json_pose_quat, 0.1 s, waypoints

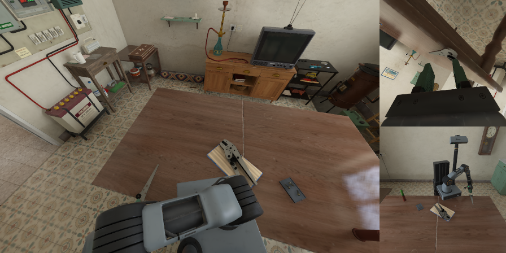R 129 408 52, 74 -30 -60, -19 76 -62, 41. Base. Camera 14 157 779, 61 -8 -78, -13 -99 0
{"arm": {"position": [0.129, 0.408, 0.052], "rotation": [0.358, -0.221, 0.868, -0.264], "gripper": 0.041}, "base": [0.000, 0.000, 0.000]}

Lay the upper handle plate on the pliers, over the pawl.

{"arm": {"position": [0.165, 0.399, 0.062], "rotation": [0.256, -0.067, 0.954, -0.141]}, "base": [0.000, 0.000, -0.001]}
